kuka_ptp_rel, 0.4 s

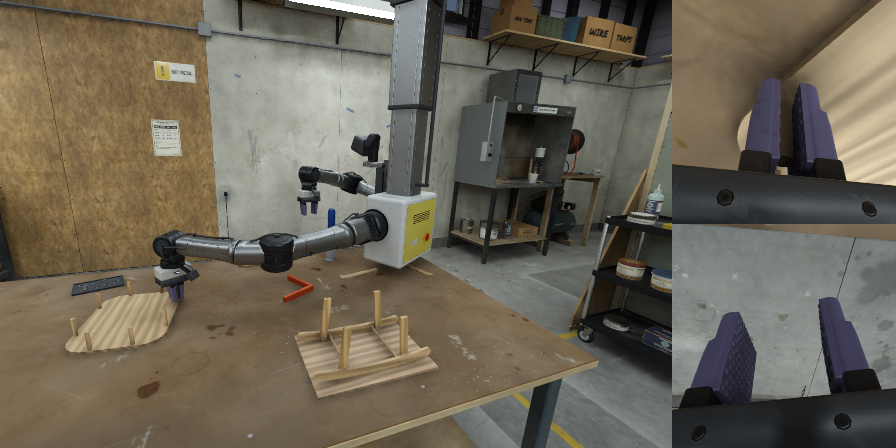R joints 106 -7 -79 85 105 -100 110, 392 163 200, 0 0 -100, 26 97 0, 44. L joints 63 85 -57 54 85 -93 -34, 356 804 29, 0 0 -100, 3 100 0, 10. Torso joints 100. Base. Camera -615 1196 519, 61 -75 -25, -77 -64 3

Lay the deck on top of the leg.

R: PTP_REL {A1 0.01, A2 -0.07, A3 -0.01, A4 -0.15, A5 -0.04, A6 0.00, A7 -0.09}
L: PTP_REL {A1 2.34, A2 -0.45, A3 1.55, A4 -0.42, A5 -2.40, A6 -3.04, A7 -0.26}
L: GRIP(0.0)
